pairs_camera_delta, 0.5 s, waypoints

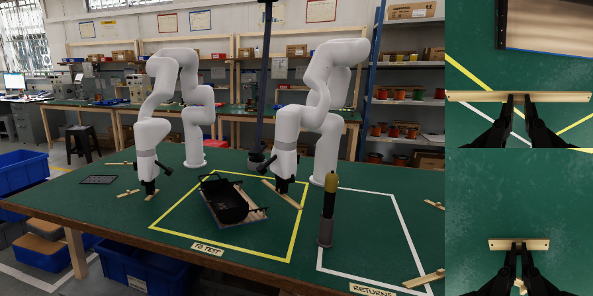R -302 169 1133, 2 95 30, -23 30 -93, 7. L 217 137 986, 0 94 35, -43 -31 85, 17. Camera 530, -2 -95 -30

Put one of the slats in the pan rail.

R: position x=+0 y=+0 z=+0 grip=-6 | L: position x=-109 y=-16 z=+27 rotation rx=+0.7 ry=+6.0 rz=+2.6 grip=-16
